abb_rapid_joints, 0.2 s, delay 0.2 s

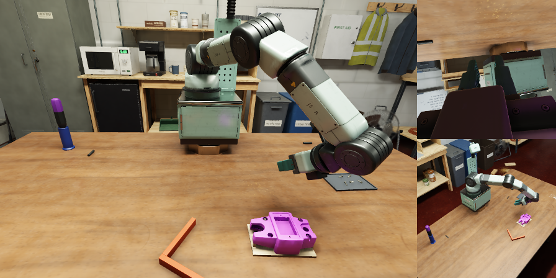R joints -17 75 24 62 -10 98 20, 372 210 879, -76 -24 -60, 31 -95 -1, 26. Camera 877 -56 1187, -91 6 -41, 5 100 3
MoveAbsJ [-16.8,74.9,24.1,62.3,-9.8,97.7,20.3], vmax, fine, tool0;
g_MoveTo 26.1;

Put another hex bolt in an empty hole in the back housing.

MoveAbsJ [-28.3,70.1,25.7,69.8,-26.3,89.2,7.7], vmax, fine, tool0;
